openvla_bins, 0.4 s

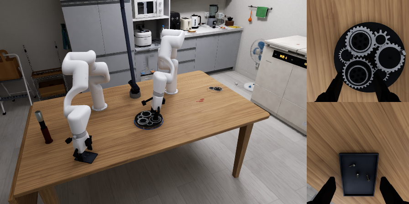R -402 306 1200, 3 86 51, 28 -50 82, 89. L 7 80 1456, -17 88 45, -29 -48 83, 65. Camera 902, -3 -86 -52

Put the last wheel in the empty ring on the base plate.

128 128 128 128 128 128 255 128 127 128 128 128 128 187
